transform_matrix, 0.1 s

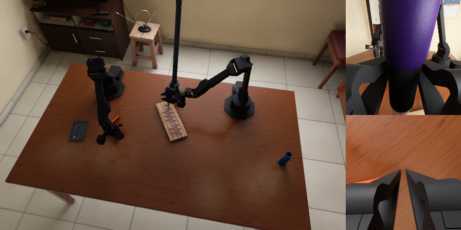R 459 -251 58, -8 30 -95, 55 81 21, 8. L 230 -29 220, 31 -95 1, -95 -31 -1, 29. Camera 1114 200 1395, -54 -10 -83, -18 98 -1
right matrix: -0.834 0.546 -0.078 0.459 0.503 0.811 0.299 -0.251 0.226 0.210 -0.951 0.058; gripper: 0.008
left matrix: -0.009 -0.949 0.314 0.230 0.007 -0.314 -0.949 -0.029 1.000 -0.007 0.009 0.220; gripper: 0.029

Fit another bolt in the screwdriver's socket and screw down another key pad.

right matrix: -0.857 0.513 -0.048 0.471 0.485 0.834 0.263 -0.295 0.175 0.202 -0.964 0.059
left matrix: -0.008 -0.950 0.314 0.230 0.004 -0.314 -0.950 -0.029 1.000 -0.007 0.007 0.220; gripper: 0.019
